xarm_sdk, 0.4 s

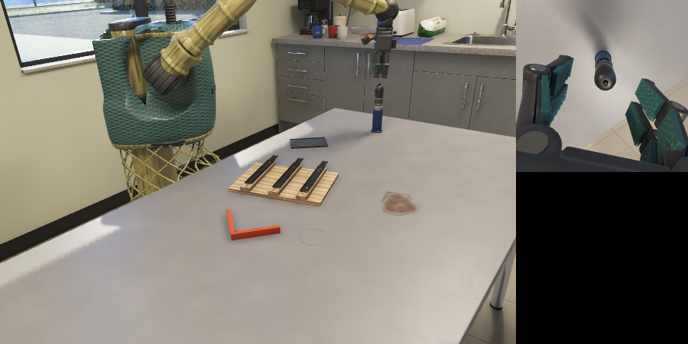R 896 -20 1013, -6 0 -100, 0 100 0, 73. Base. Camera 678 -1735 1374, -16 89 -42, 99 15 -6
arm.set_servo_cartesian([896.0, -20.3, 1013.4, -179.7, -3.3, -179.9])
arm.set_gripper_position(555)
base.move(0.0, 0.0, 0.0)

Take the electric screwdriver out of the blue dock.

arm.set_servo_cartesian([899.9, -9.4, 1004.6, -179.9, -0.3, -182.9])
arm.set_gripper_position(532)
